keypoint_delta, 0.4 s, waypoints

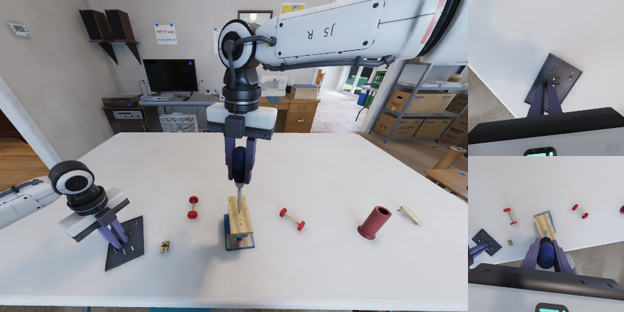R 14 248 296, 0 100 0, 94 0 -35, 30. L -352 482 262, 0 100 0, 43 0 90, 9. Base. Camera 497, 0 54 84, 100 0 0

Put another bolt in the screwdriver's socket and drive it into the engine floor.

R500501500528500490472500511 L500501500496500492504500508 B500500500
